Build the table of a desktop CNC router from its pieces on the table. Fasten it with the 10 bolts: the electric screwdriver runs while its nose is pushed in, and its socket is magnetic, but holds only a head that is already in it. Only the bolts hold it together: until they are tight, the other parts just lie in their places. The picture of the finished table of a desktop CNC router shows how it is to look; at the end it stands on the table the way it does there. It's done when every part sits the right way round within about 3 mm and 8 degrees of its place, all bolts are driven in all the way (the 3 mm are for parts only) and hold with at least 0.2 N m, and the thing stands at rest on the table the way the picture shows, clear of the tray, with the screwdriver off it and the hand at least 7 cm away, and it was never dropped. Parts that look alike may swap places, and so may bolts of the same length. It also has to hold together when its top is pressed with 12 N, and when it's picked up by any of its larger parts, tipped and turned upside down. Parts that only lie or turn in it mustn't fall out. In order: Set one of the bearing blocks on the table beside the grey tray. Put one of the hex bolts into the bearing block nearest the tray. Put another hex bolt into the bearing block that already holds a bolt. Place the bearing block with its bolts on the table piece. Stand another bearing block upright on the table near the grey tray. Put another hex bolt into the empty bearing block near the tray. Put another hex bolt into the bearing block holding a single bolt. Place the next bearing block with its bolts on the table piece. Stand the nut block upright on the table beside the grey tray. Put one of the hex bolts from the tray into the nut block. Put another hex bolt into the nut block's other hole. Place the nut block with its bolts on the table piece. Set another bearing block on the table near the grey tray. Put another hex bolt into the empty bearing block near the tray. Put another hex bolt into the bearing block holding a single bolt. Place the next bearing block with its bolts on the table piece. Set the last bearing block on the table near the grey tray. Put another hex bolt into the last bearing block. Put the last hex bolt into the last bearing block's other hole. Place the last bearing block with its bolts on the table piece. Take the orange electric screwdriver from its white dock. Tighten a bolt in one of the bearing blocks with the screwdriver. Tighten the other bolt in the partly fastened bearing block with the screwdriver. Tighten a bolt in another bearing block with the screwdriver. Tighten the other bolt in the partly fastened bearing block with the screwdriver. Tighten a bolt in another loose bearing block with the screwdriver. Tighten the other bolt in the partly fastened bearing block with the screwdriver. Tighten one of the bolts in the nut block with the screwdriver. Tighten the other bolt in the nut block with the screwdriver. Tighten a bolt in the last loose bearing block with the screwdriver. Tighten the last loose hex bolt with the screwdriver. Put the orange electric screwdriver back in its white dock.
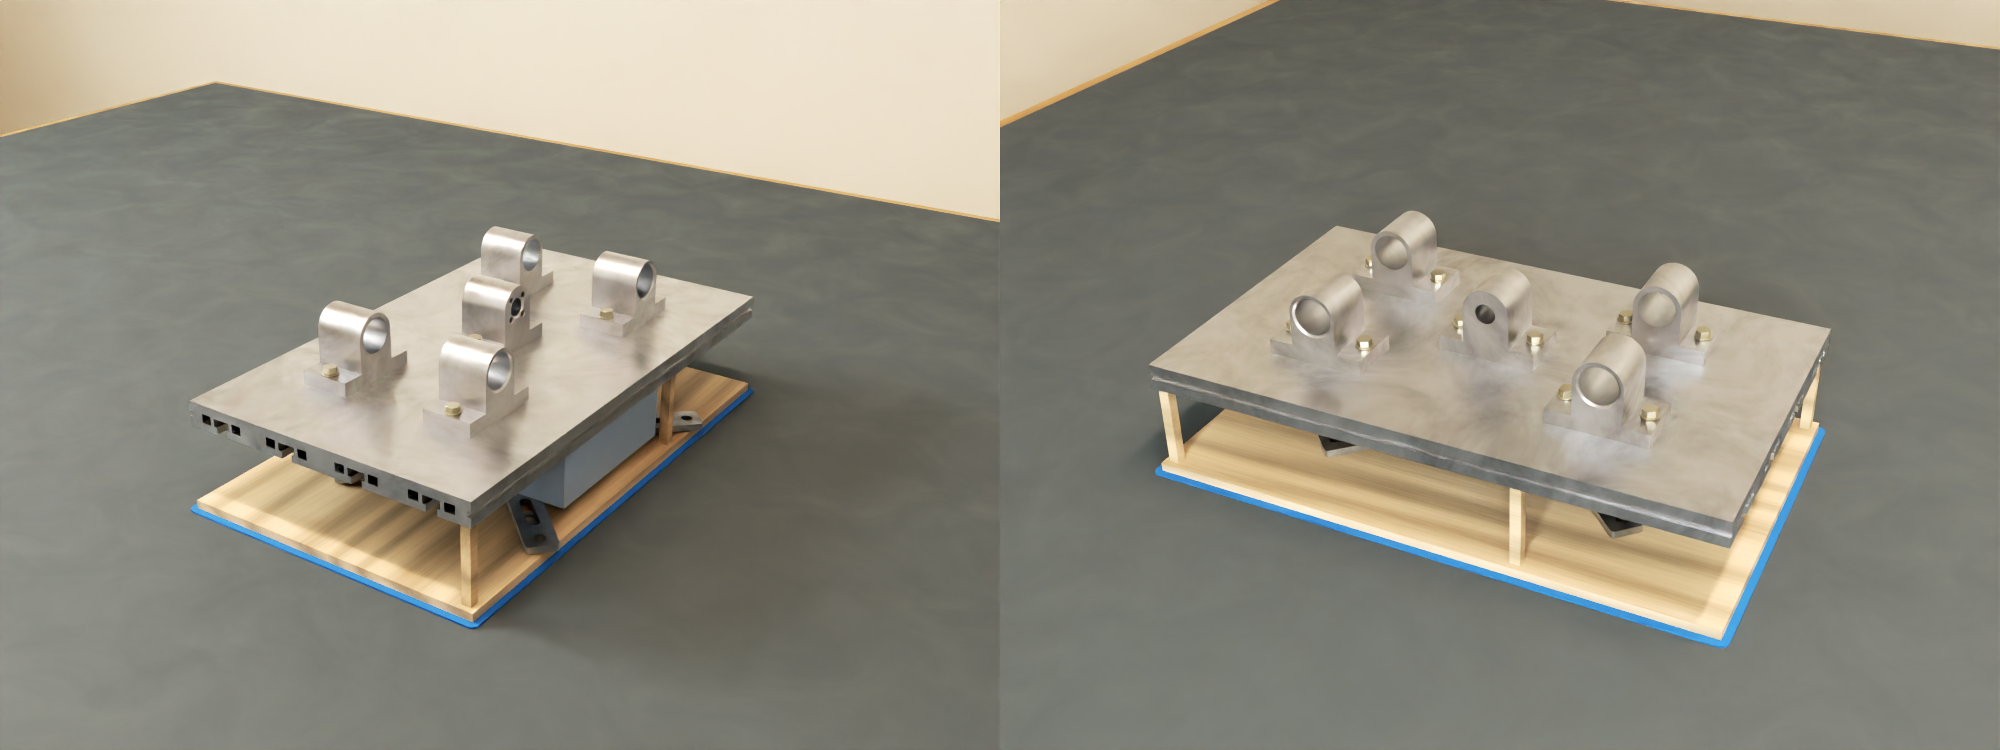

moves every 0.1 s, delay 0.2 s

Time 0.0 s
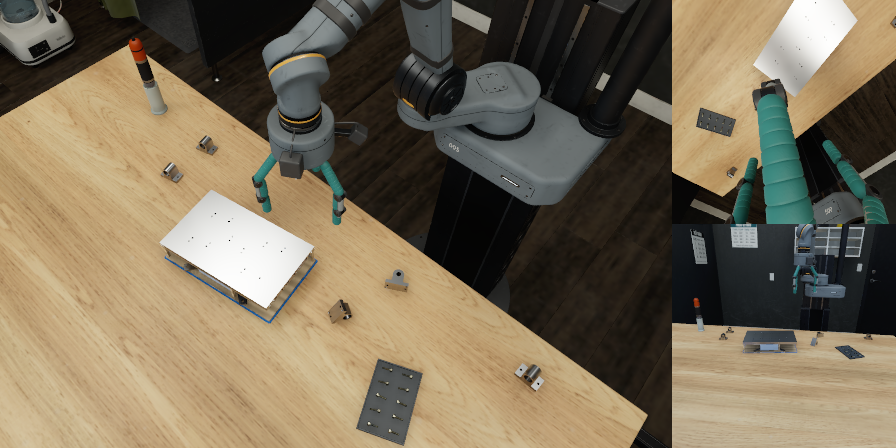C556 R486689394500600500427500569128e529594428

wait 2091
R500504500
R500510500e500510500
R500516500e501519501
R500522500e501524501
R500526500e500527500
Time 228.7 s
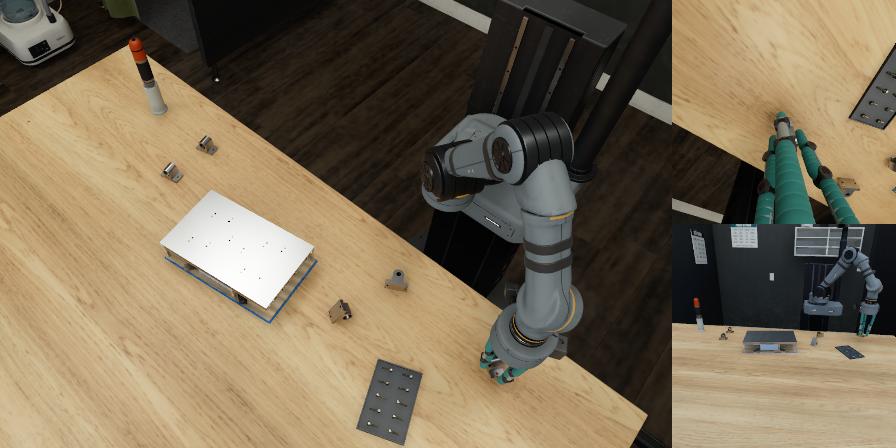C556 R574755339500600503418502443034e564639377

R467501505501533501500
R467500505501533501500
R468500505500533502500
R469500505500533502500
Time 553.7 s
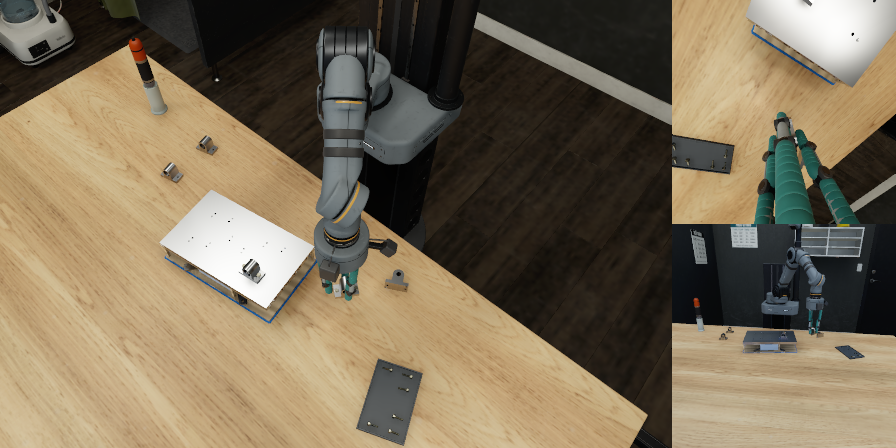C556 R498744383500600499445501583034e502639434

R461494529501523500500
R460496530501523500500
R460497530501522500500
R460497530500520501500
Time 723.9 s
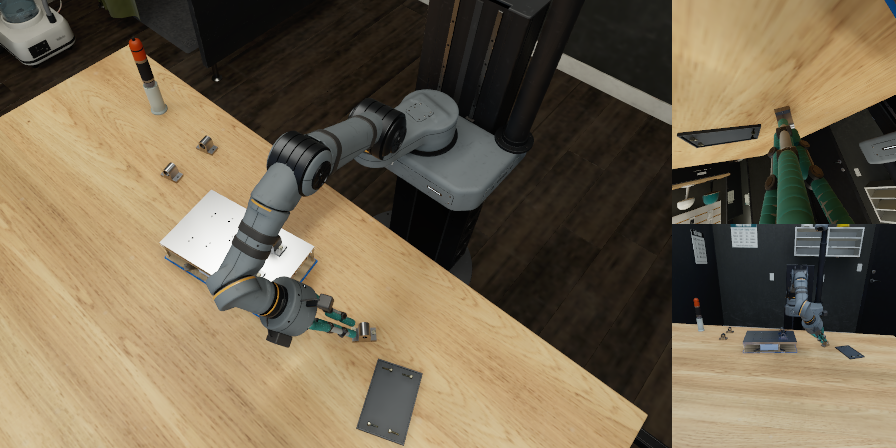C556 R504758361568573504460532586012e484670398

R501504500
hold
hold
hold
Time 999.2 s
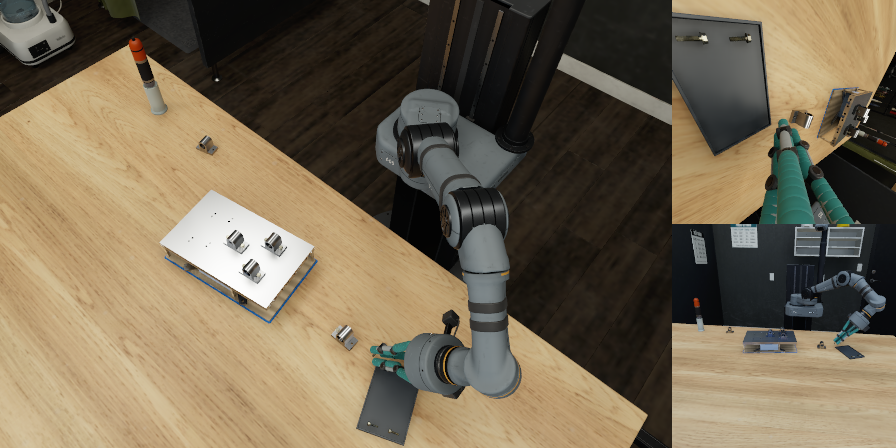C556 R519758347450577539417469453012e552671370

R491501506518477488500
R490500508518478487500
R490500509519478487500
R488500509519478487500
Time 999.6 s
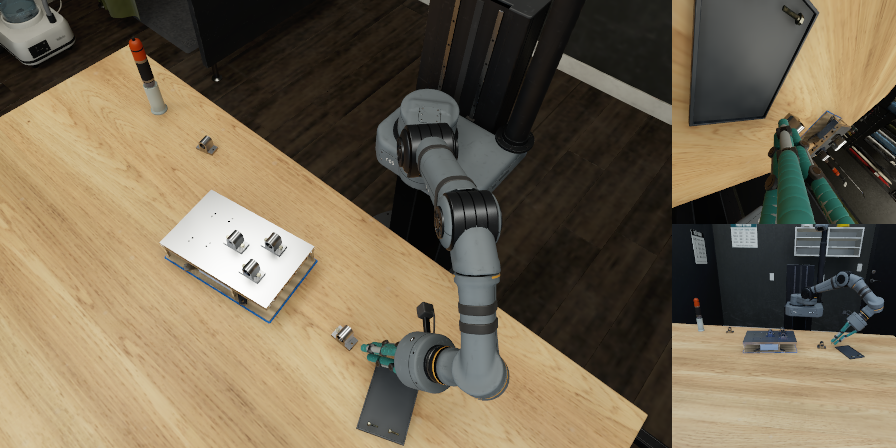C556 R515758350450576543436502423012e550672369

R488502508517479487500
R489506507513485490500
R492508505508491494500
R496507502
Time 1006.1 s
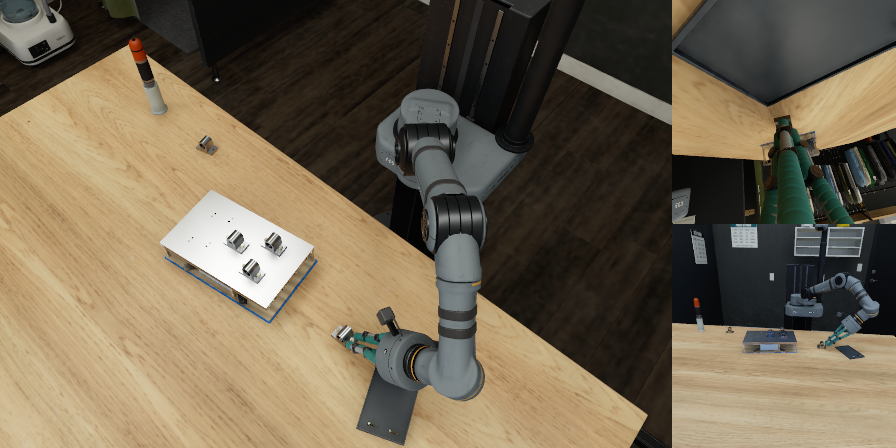C556 R509761355451573548467535412012e545674368

R500500500
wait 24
R500501500
R500503500
R500505500
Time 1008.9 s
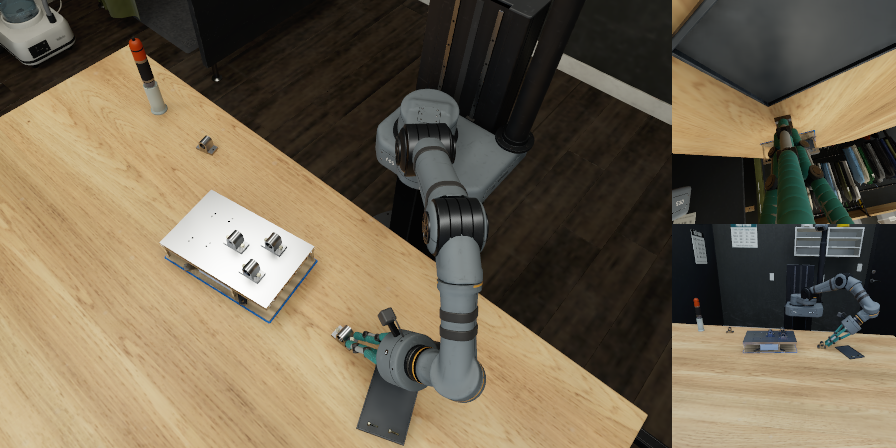C556 R509761355450572548467536413012e546675368

R500506500
R500504500
hold
hold
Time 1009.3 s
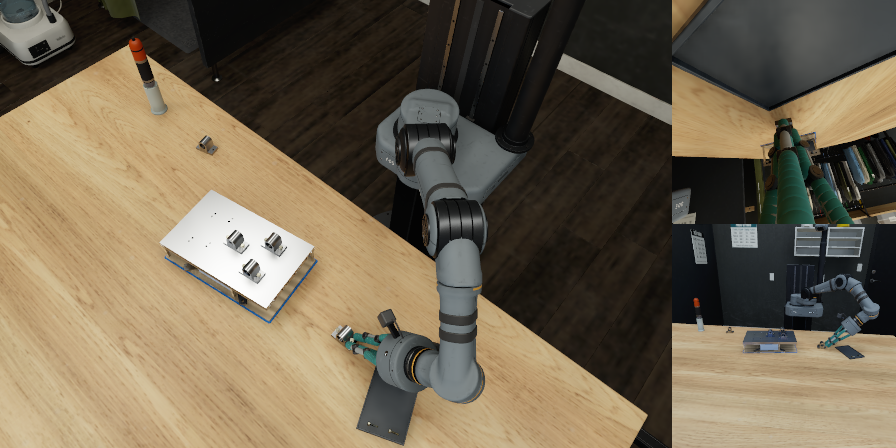C556 R509763355450572548467536413012e546676367

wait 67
R500500500500500500505
hold
hold
R500499500
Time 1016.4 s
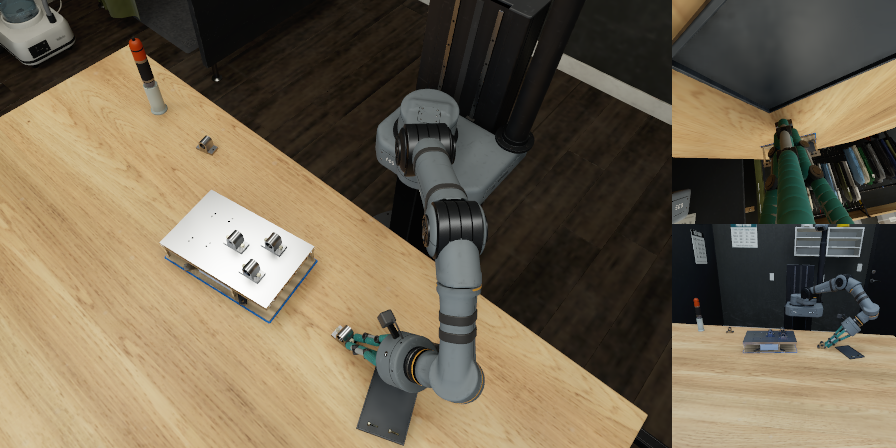C556 R509763355450572548467536413016e546676368

hold
R501498500
R501496499
R503491498499499500500
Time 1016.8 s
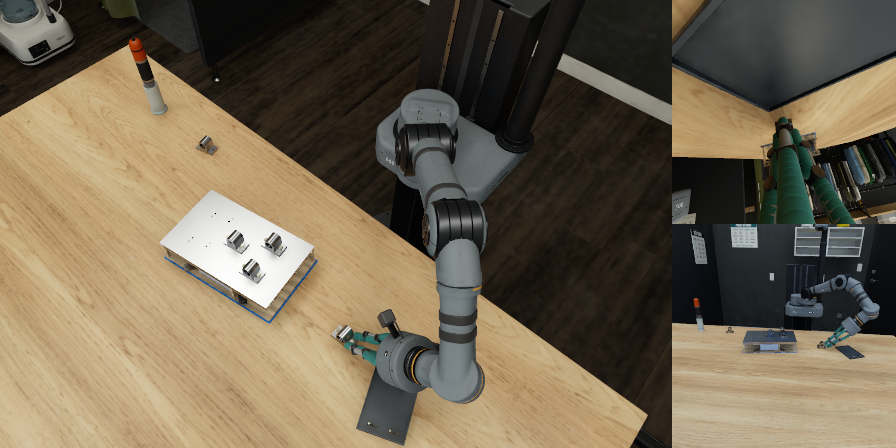C556 R509763355450572548467536413017e546676368

R504486497498499499500
R503484498492499495500
R501485501486498491500
R499486504481497489500
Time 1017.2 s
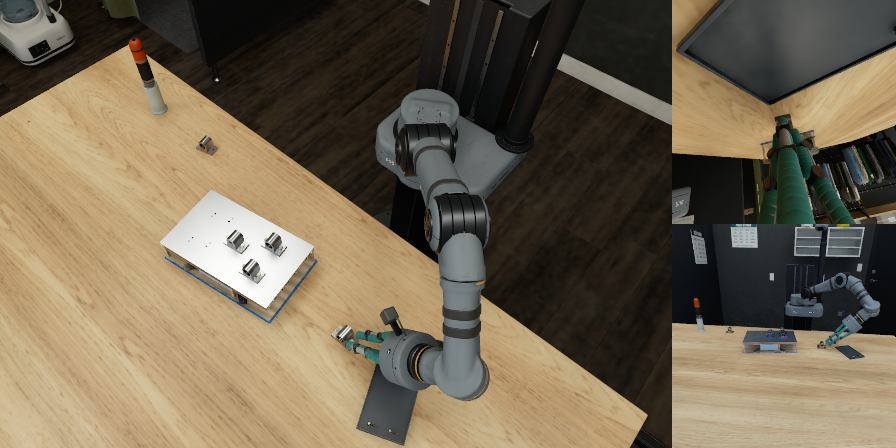C556 R511758354451575545469533411017e546669371

R499487505479497488531
R498490508479497487500
R496493510479497487500
R496495512479497487500
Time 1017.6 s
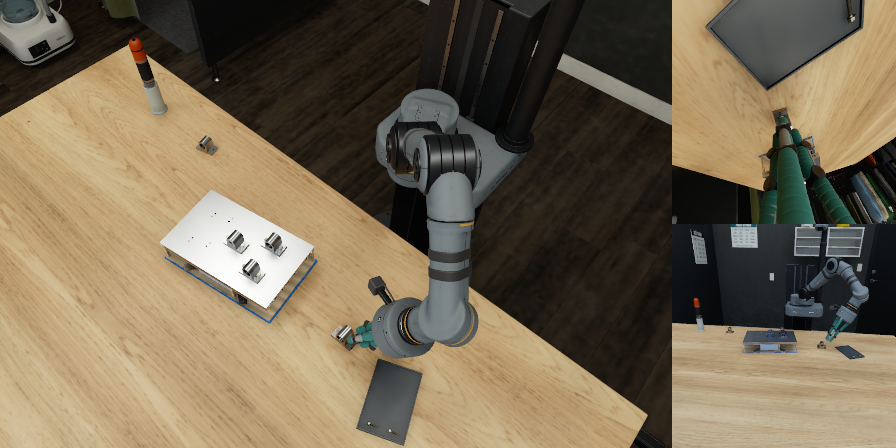C556 R511753355462591518477510403021e537647391

R497498513480497487500
R497504510485498490500
R496510505491499494500
R497510501496499497500
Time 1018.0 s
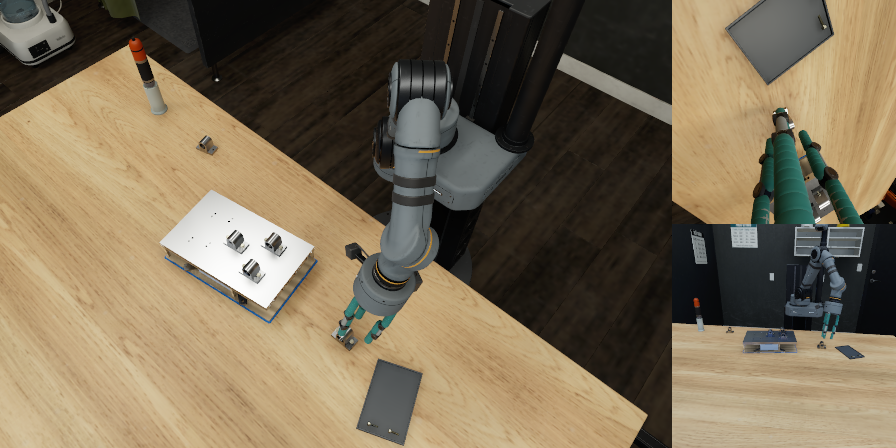C556 R509751361479597487480483403048e528637412

R499506499
R500503500
hold
hold
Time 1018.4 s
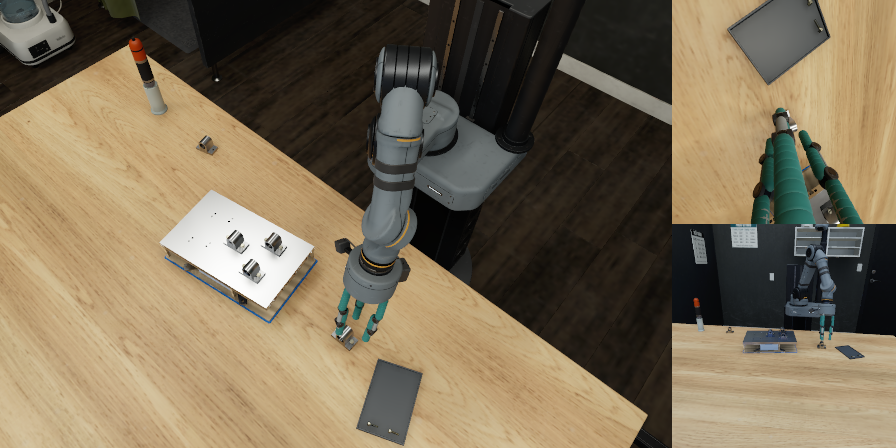C556 R508754361483597481481477404048e526637412

hold
hold
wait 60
R497501498503501498500
R495502496508501494500
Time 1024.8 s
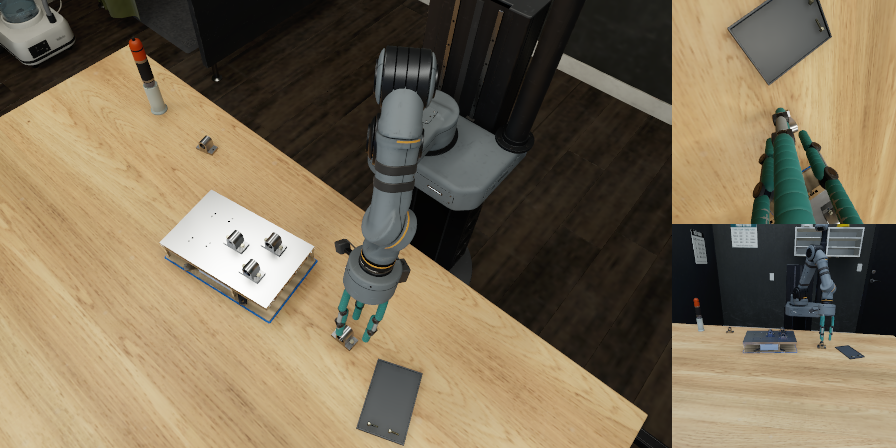C556 R508755361483597481481478404048e526637412

R494503494512500490500
R495504493513500488500
R497508495509500490500
R499514498504499495500
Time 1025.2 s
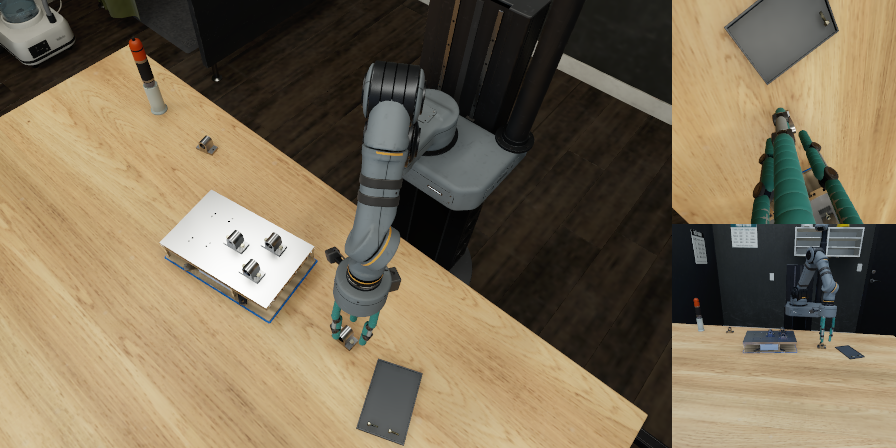C556 R506755359493600494478493403048e522641407

R500516500
R500514500
R500510500
R500505500
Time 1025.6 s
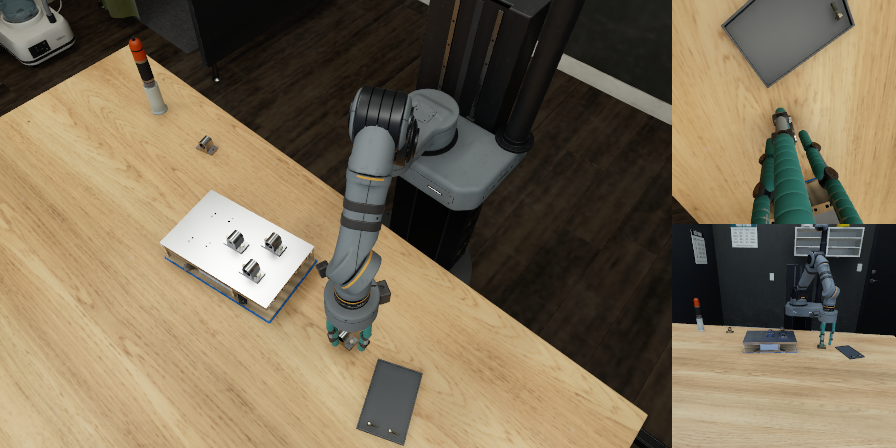C556 R506761358500600501479501402048e517646400

hold
hold
R500500500500500500476
hold
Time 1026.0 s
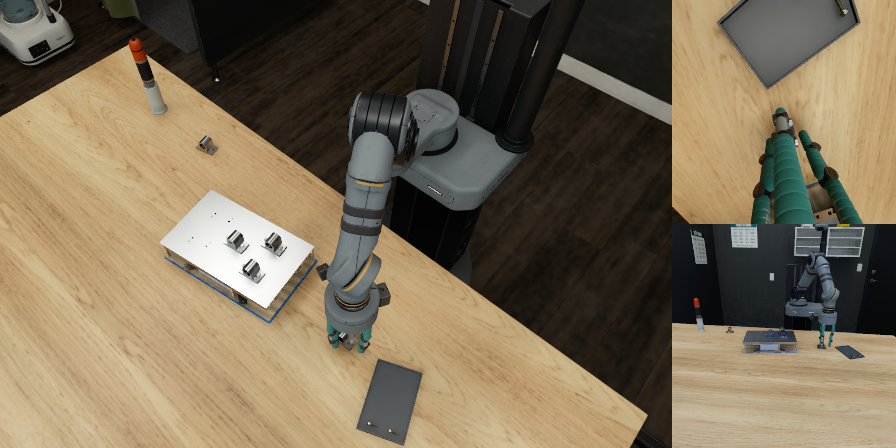C556 R506763358500600500479500402048e516648399

hold
hold
hold
hold
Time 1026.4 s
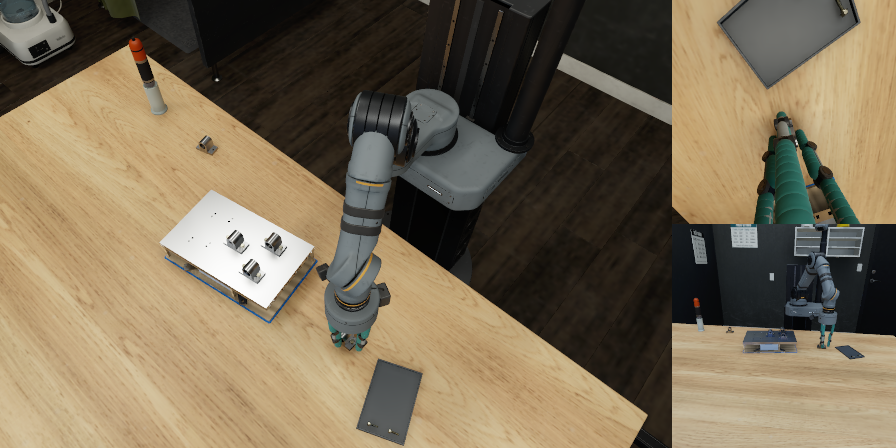C556 R506763358500600500479500402035e516648399

hold
hold
hold
hold
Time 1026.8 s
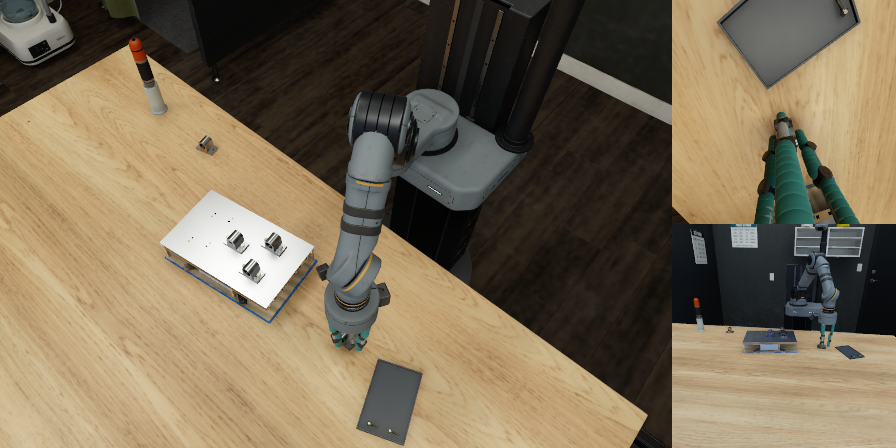C556 R506763358500600500479500402034e516648399

hold
hold
hold
hold
hold
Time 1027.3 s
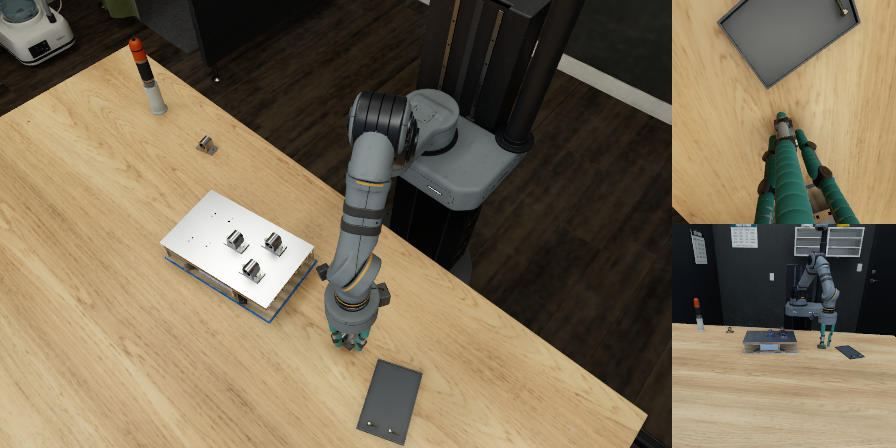C556 R506763358500600500479500402034e516648399

hold
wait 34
R500498500
R500496500
R499491500499501500500
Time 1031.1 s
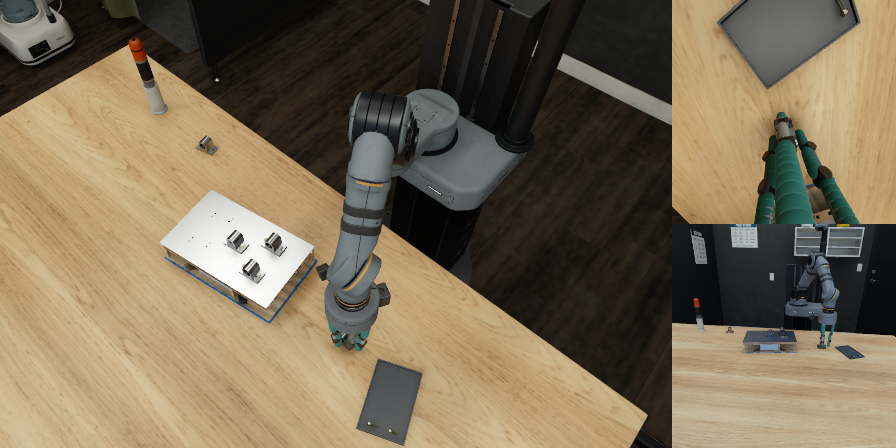C556 R506763358500600500479500402034e516647399

R498484500
R496472503497506500500
R493460505494512501500
R489456508492519501500
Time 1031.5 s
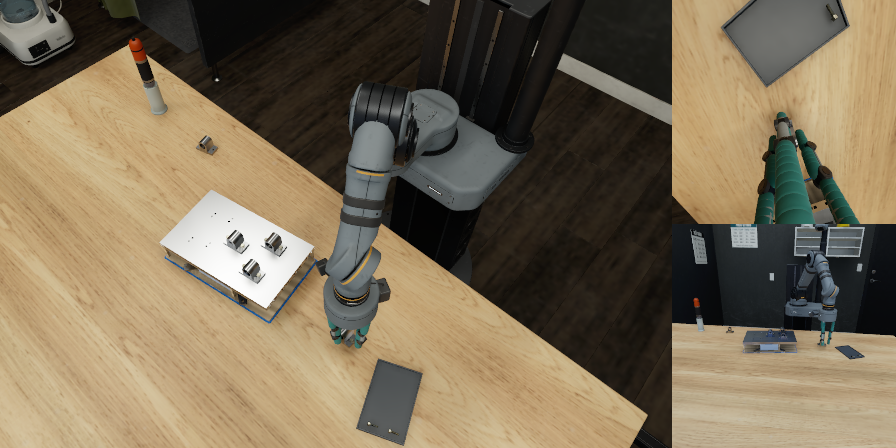C556 R505756359500600498475498403034e517644404

R484458511492523501500
R476467515494527500500
R470477519497531498500
R467485520499533497500
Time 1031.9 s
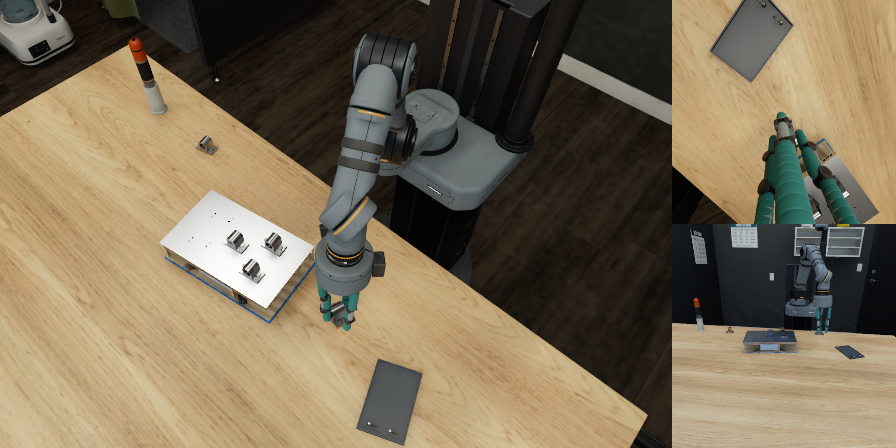C556 R498738364495599486444486418034e519635422

R467490521500532497500
R469493520500532498500
R469495520500532498500
R469496520500532497500
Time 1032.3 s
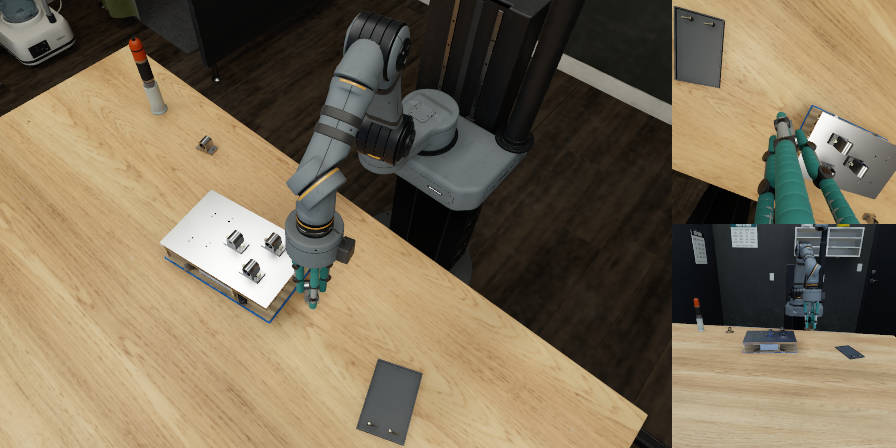C556 R484733373493599488411488456034e515634428

R468496519501532497500
R468497519501532497500
R469499519501532497500
R468500520501532497500
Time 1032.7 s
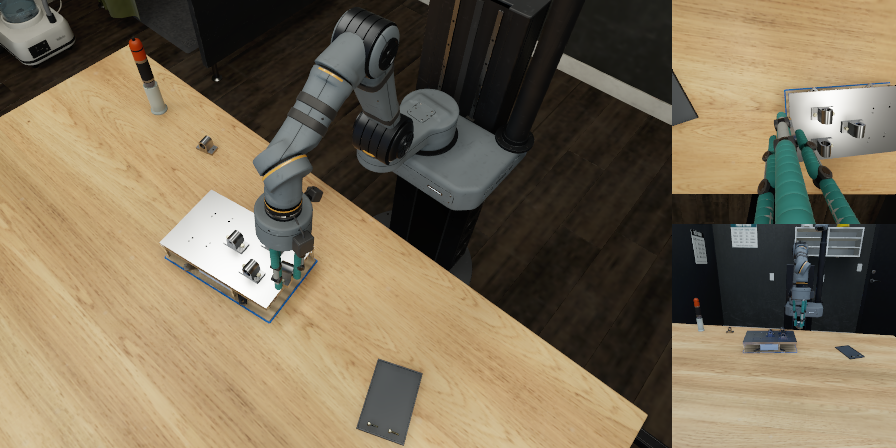C556 R472731381493599491400493497034e512634429

R467500520500532497500
R467500521500532498500
R467499521501532498500
R467499520501532498500
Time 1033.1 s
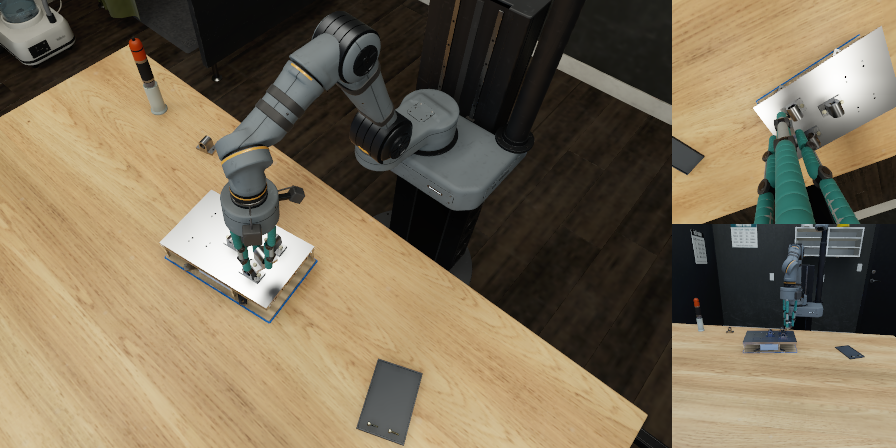C556 R456731391495600495414498551034e502637430

R466500521500532499500
R465500522500532499500
R465501523500532499500
R462503523500532500500
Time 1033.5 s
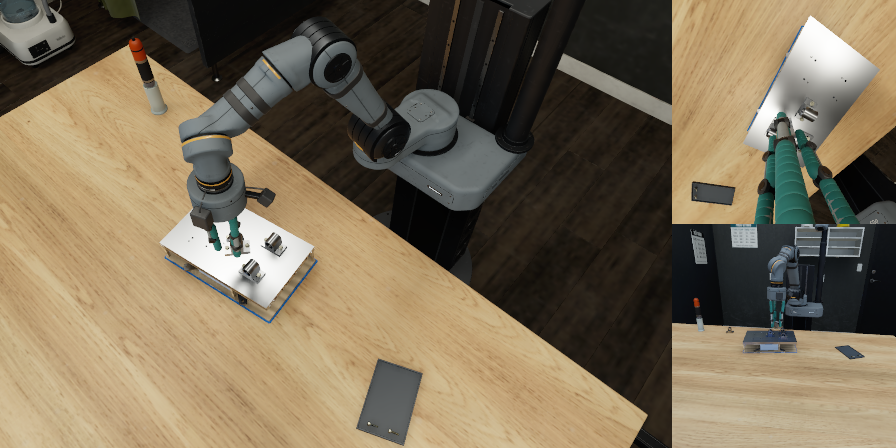C556 R441731400497600498448500585034e492640431

R460504524499531500500
R463512523500527499500
R468522521501523498500
R480525512501514499500
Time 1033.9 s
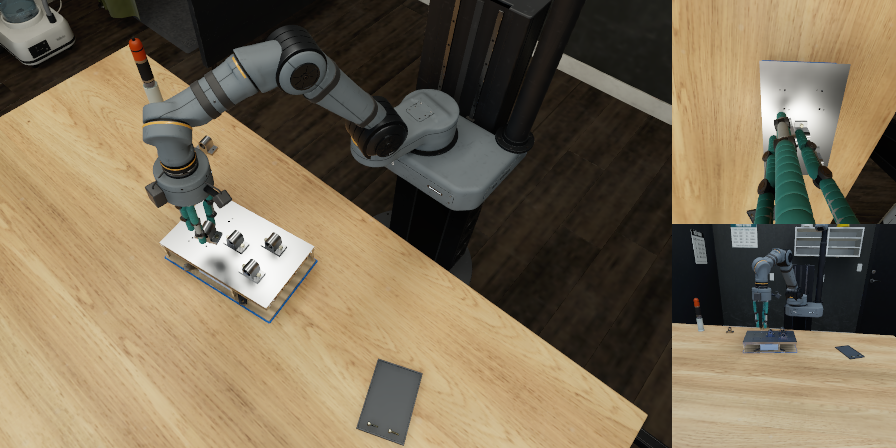C556 R425733411499600499492501600034e479647434

R492521504500505500500
R500513499
R501507498500499501500
hold
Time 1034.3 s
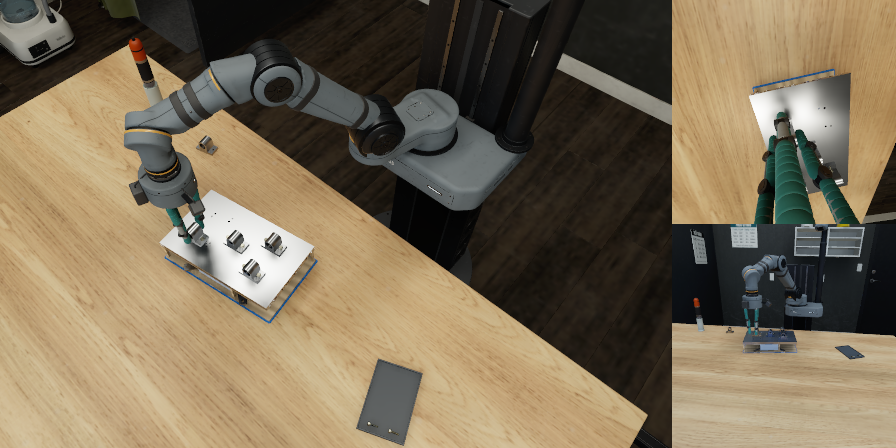C556 R419743414500600500505500600034e472653434

hold
hold
R500500500
hold
hold
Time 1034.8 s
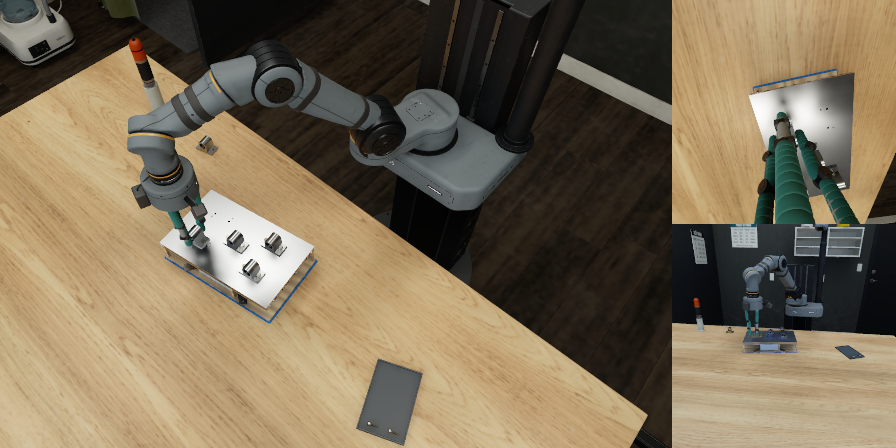C556 R419743414500600500505500600034e473652434

hold
hold
hold
hold
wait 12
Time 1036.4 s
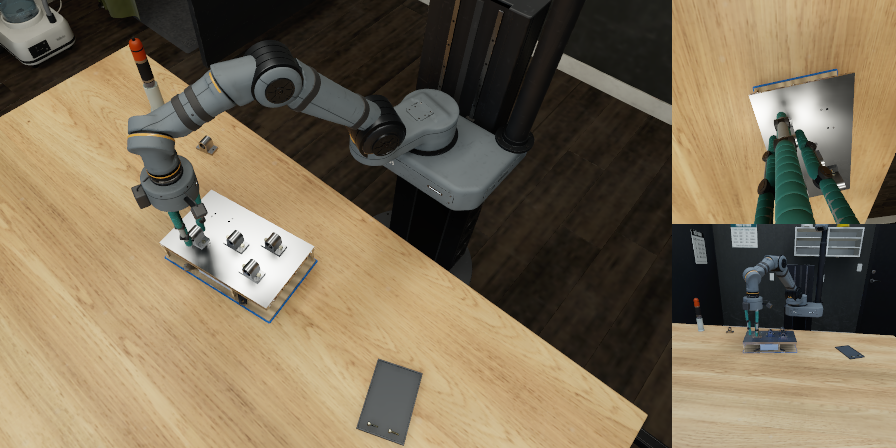C556 R419743414500600500505500600034e473652434

hold
hold
hold
hold
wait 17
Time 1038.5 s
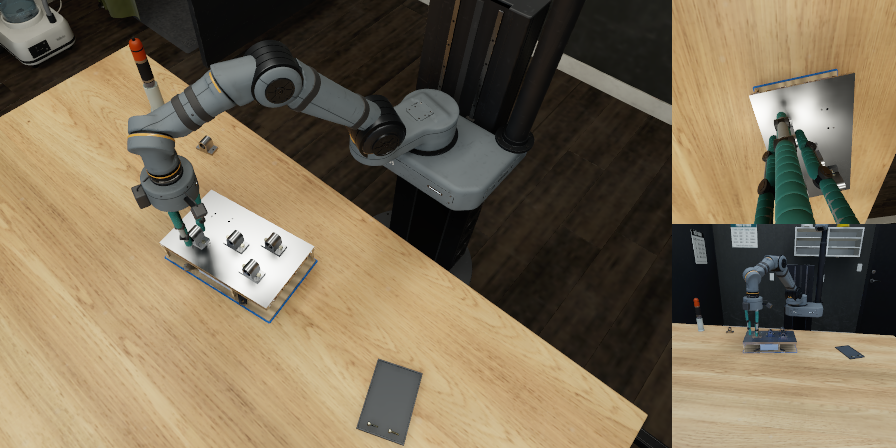C556 R419743414500600500505500600034e473652434

hold
hold
hold
hold
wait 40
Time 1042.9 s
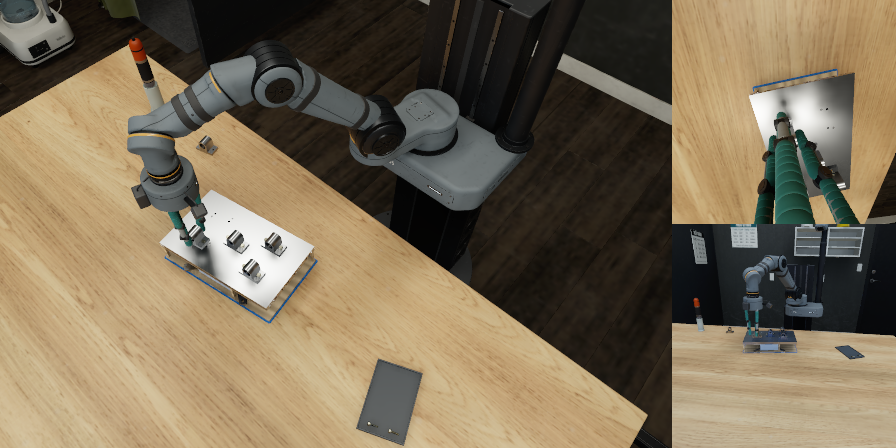C556 R419743414500600500505500600034e473652434

hold
hold
hold
hold
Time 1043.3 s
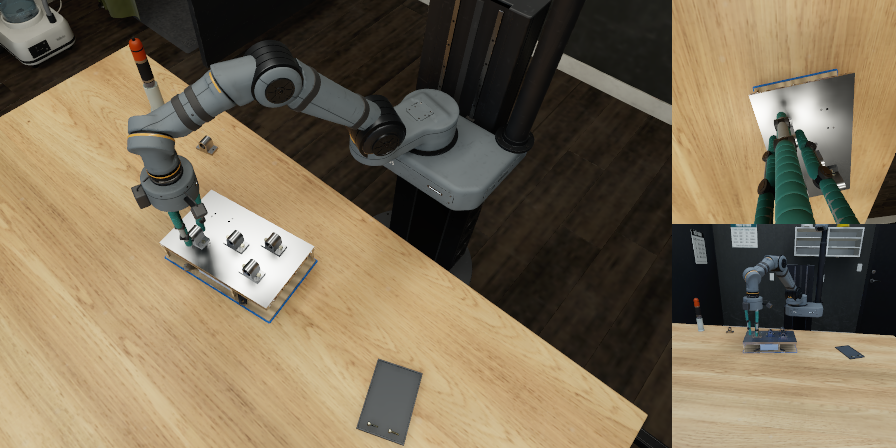C556 R419743414500600500505500600034e473652434

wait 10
R501501502
R502502503500501500500
R502503502
R501503501
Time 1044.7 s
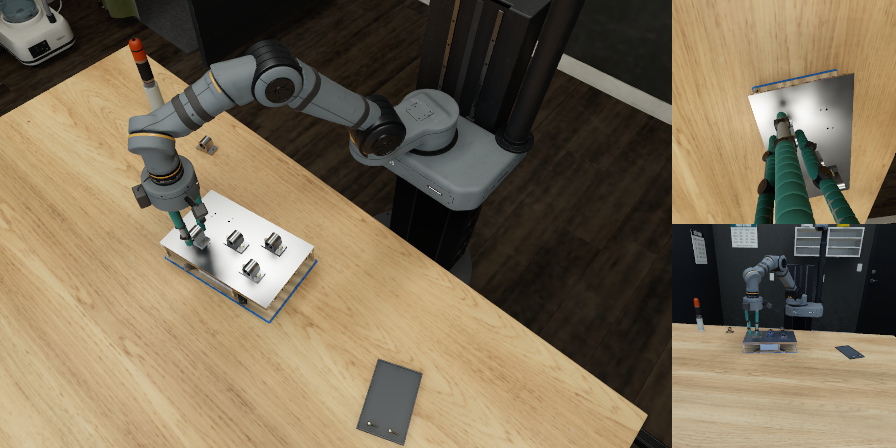C556 R419744415500600500505500600034e473652434

R500504500
R500504500
R500503500
R500503500
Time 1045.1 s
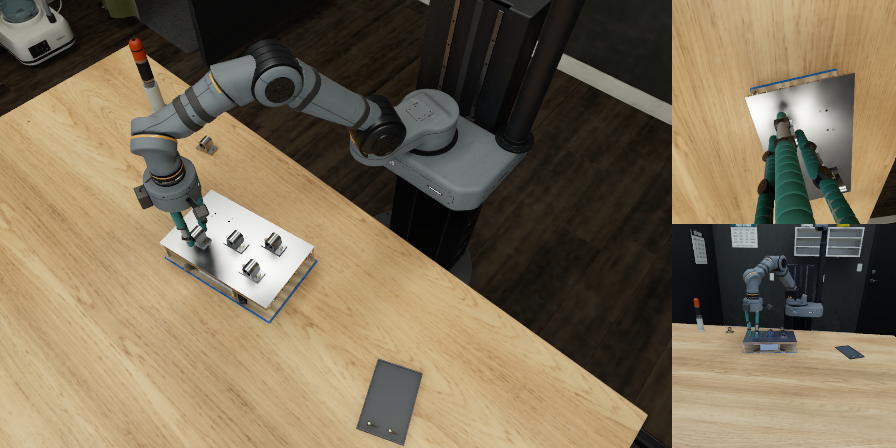C556 R420745415500600500506500600034e473652434

hold
R500502500
R500502500
R500502500
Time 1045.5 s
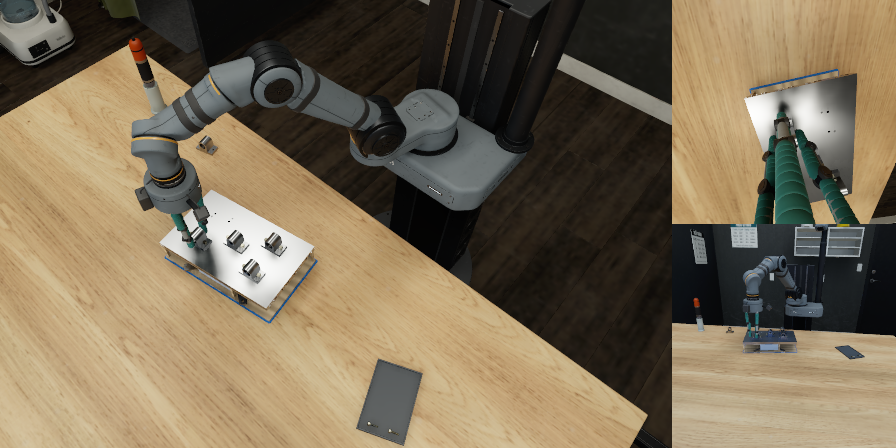C556 R420747415500600500506500600034e472653434

R500502500
R500503500
hold
R500500500
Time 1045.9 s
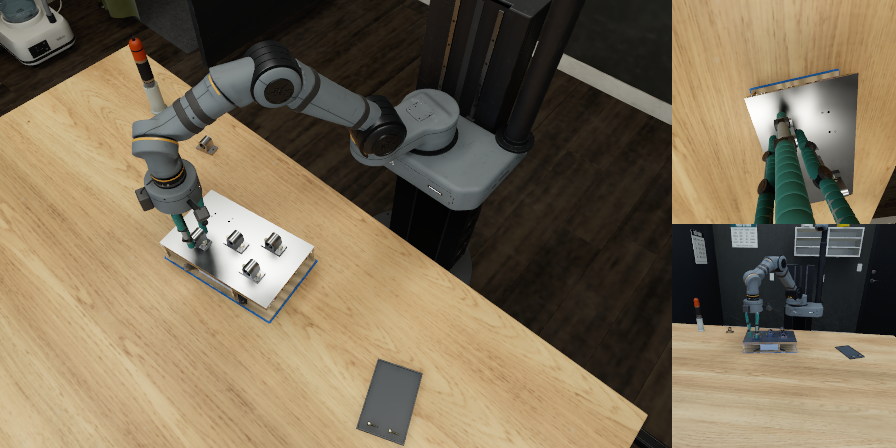C556 R420747415500600500506500600034e472653434

hold
hold
hold
hold
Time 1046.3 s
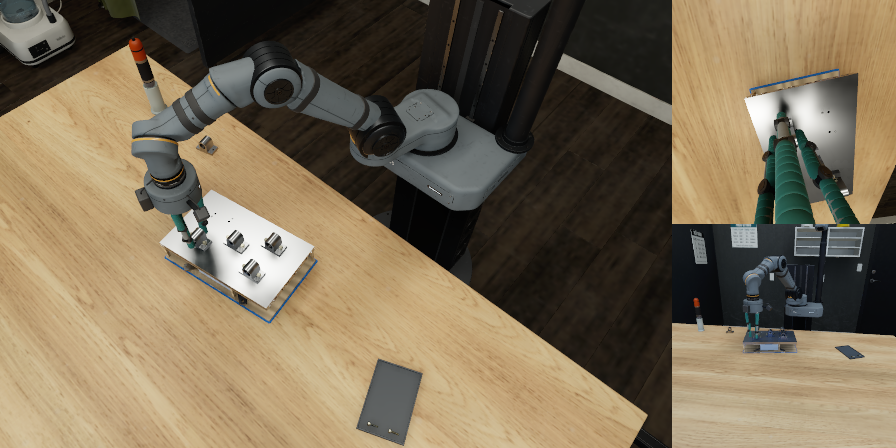C556 R420747415500600500506500600034e472653434

hold
hold
hold
hold
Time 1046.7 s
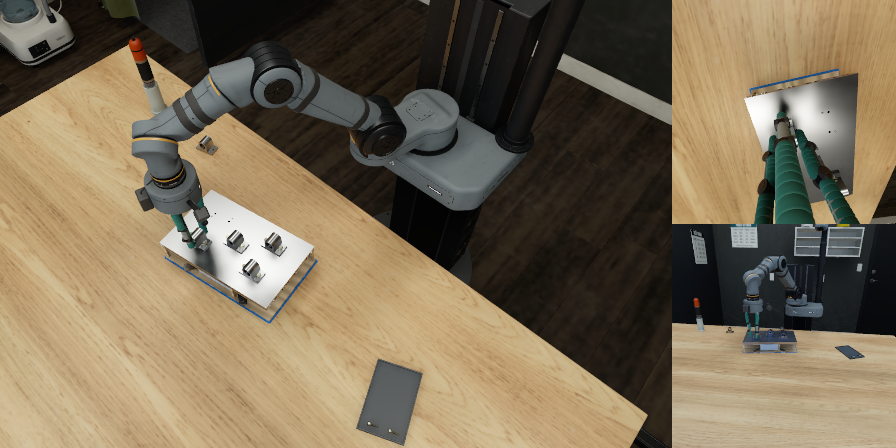C556 R420747415500600500506500600034e472653434

hold
hold
hold
hold
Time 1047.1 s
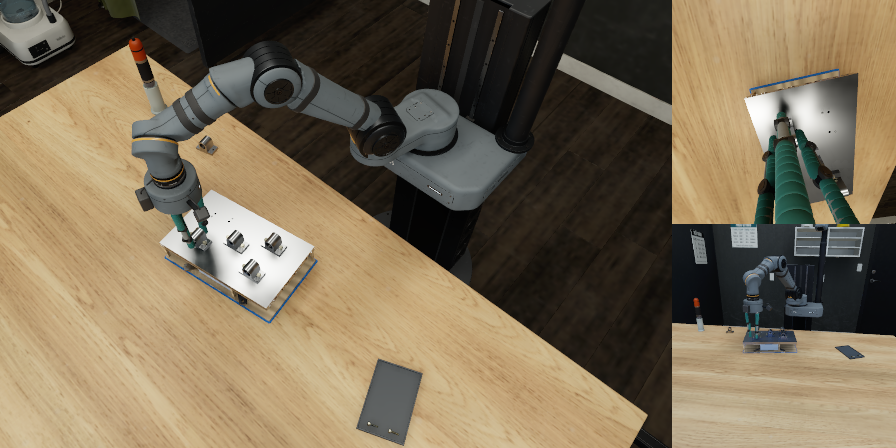C556 R420747415500600500506500600034e472653434

hold
hold
hold
hold
hold
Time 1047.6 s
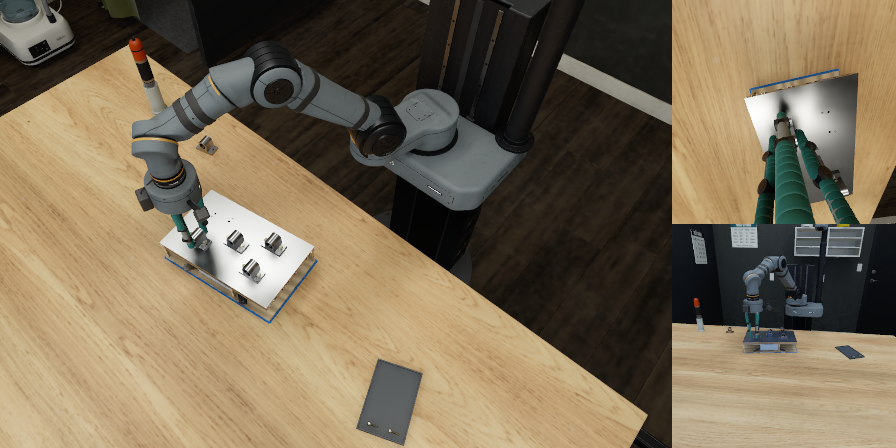C556 R420747415500600500506500600034e472653434

hold
hold
hold
hold
hold
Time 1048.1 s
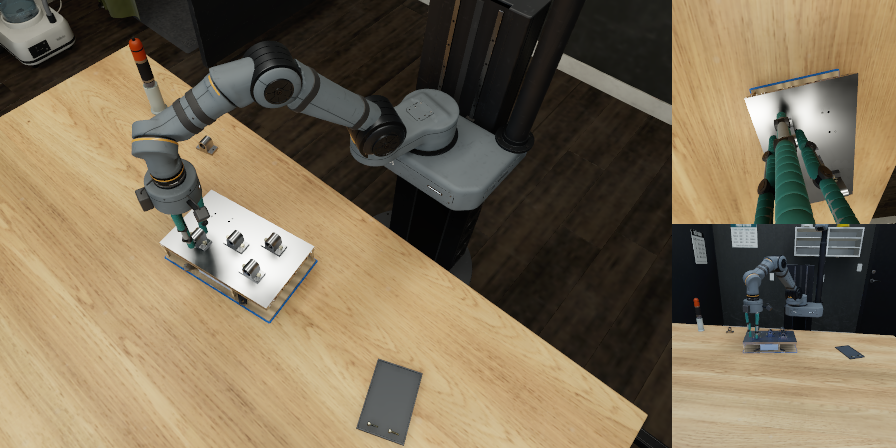C556 R420747415500600500506500600034e472653434

hold
hold
hold
hold
hold
